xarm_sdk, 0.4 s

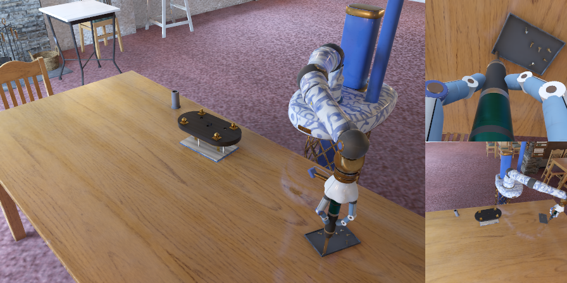R 573 374 156, 1 -2 -100, -89 45 -2, 22, tips 0 -22 146, 17 10 145, -13 7 146. Base. Camera 1382 713 933, -59 -60 -54, -72 70 0
arm.set_servo_cartesian([572.6, 373.5, 155.7, -179.1, -0.9, -117.1])
arm.set_gripper_position(129)
arm.move_thumb(0.0, -22.0, 145.7)
arm.move_index(16.9, 9.6, 145.2)
arm.move_middle(-13.0, 7.3, 145.7)
base.move(0.0, 0.0, 0.0)

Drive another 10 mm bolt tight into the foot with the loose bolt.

arm.set_servo_cartesian([569.3, 374.5, 162.7, -177.8, -0.1, -115.7])
arm.set_gripper_position(41)
arm.move_thumb(2.0, 8.0, 128.7)
arm.move_index(-18.1, -13.5, 115.3)
arm.move_middle(17.8, -8.8, 120.9)
